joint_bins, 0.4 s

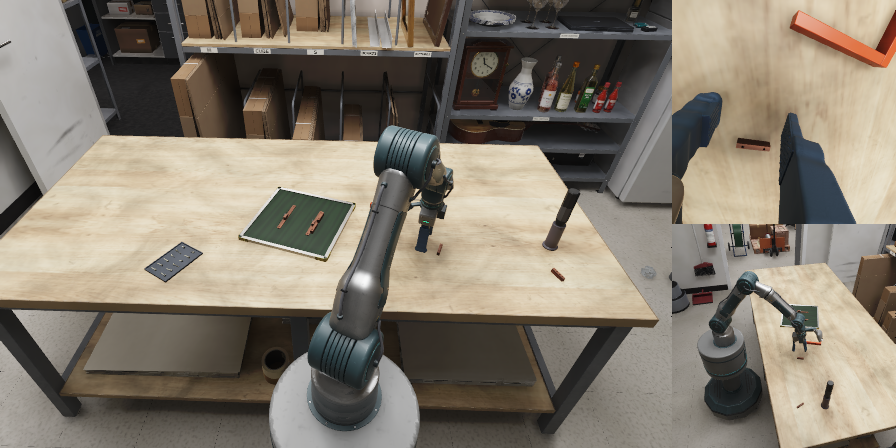R joints 26 30 102 4 35 82, 573 -258 45, 21 -7 -98, 91 -34 22, 66. Torso joints 11. Base. Camera -472 14 926, 77 2 -63, 3 -100 1

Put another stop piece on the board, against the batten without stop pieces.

129 130 128 128 126 126 187 128 128 128 128
